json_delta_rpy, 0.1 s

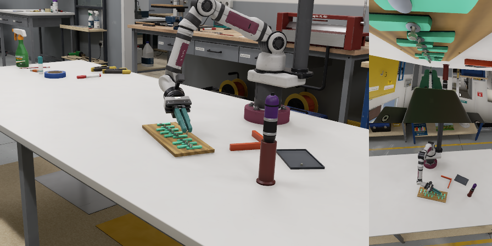R 459 56 821, 39 83 -40, -90 43 0, 6. Camera 1346 1030 1213, -64 -71 -27, -75 66 2

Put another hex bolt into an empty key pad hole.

{"arm": {"position": {"x": 0.4, "y": -2.1, "z": -4.0}, "rotation": {"roll": 0.5, "pitch": -0.2, "yaw": -0.4}, "grip": 0.05}}
